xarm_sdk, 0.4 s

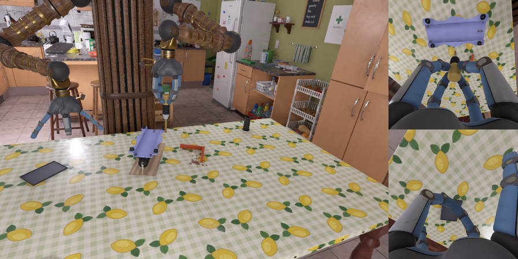R 465 -349 888, 0 0 -100, 100 5 0, 0, tips 0 -7 162, 135 0 166, 0 7 162, -136 0 166. L 599 67 1064, 3 -2 -100, -95 -30 -2, 24, tips 0 27 177, 21 -1 178, 0 -16 177, -20 -1 178. Base. Camera 1577 -231 1394, -83 37 -42, 38 92 6
right.set_servo_cartesian([465.2, -349.0, 888.1, 179.9, -0.1, 92.8])
right.set_gripper_position(0)
right.move_thumb(0.0, -7.3, 162.1)
right.move_index(135.0, 0.0, 166.3)
right.move_middle(-0.3, 6.9, 162.2)
right.move_ring(-135.8, 0.1, 165.7)
left.set_servo_cartesian([598.9, 67.2, 1063.5, -178.8, -1.7, -72.7])
left.set_gripper_position(103)
left.move_thumb(0.0, 26.9, 177.2)
left.move_index(21.4, -0.7, 177.6)
left.move_middle(0.3, -16.5, 177.0)
left.move_ring(-19.7, -0.8, 177.5)
base.move(0.0, 0.0, 0.0)

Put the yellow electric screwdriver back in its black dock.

right.set_servo_cartesian([465.2, -348.8, 888.3, 180.0, 0.0, 92.8])
right.move_thumb(0.0, -6.1, 161.4)
right.move_middle(-0.4, 5.8, 161.8)
right.move_ring(-136.4, 0.0, 165.3)
left.set_servo_cartesian([571.2, 157.6, 1065.0, -178.8, -1.6, -72.7])
left.set_gripper_position(37)
left.move_thumb(-3.0, -8.0, 153.2)
left.move_index(-13.2, 12.9, 152.3)
left.move_middle(0.6, 6.8, 161.7)
left.move_ring(18.2, 9.2, 149.5)
base.move(0.0, -0.1, 0.0)
